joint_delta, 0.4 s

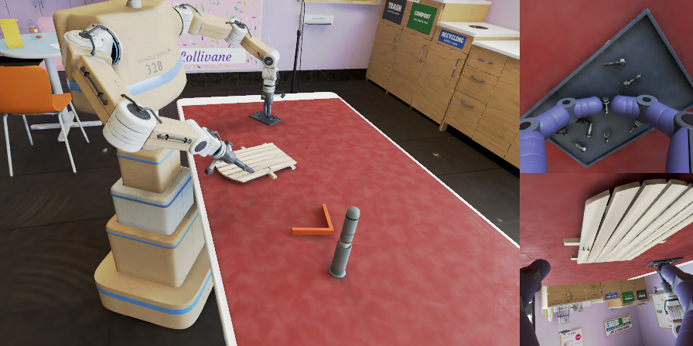R joints 70 40 -107 105 -14 -8 -10, 392 -57 107, 24 72 -65, -87 45 18, 110, tips 0 -64 146, 0 63 147. L joints 67 59 -99 58 -58 5 -154, 353 553 3, 0 0 -100, 42 -91 0, 7, tips 0 12 130, 0 -11 131. Torso joints 534. Base. Camera 693 -1058 758, -18 81 -56, 97 25 6

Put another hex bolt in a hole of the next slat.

Rt500500500i500500500 L500500500499501500499493t500495500i500505500 B500500500
